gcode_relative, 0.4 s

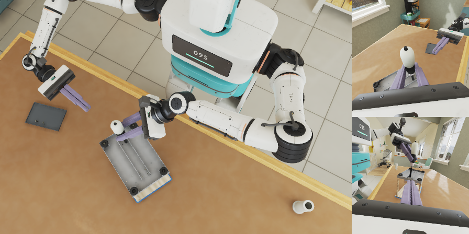R 424 -300 197, 17 98 -12, 99 -17 0, 2. L 456 -121 266, 50 -60 -62, -77 -64 -1, 29. Base. Camera 624 176 1220, -30 -16 -94, -49 87 0

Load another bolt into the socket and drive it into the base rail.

T1 G91 G1 X-0.5 Y3.4 Z1.5 A0.2 B-0.3 C-0.2 S0.0
T2 G91 G1 X-0.4 Y-0.5 Z-0.6 A0.0 B0.0 C0.0 S0.0
